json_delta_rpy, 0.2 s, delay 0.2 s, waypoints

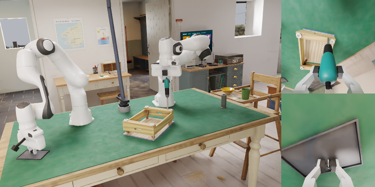R 395 -695 15, 1 0 -100, -81 -58 -1, 11. L 393 187 296, 1 0 -100, 68 73 0, 35. Camera 1746 -580 650, -89 37 -27, 40 91 -6

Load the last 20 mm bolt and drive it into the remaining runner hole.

{"right": {"position": {"x": 0.0, "y": -0.1, "z": 0.0}}, "left": {"position": {"x": -0.5, "y": -0.1, "z": 5.9}, "rotation": {"roll": 0.2, "pitch": 0.1, "yaw": 0.6}, "grip": 0.31}}
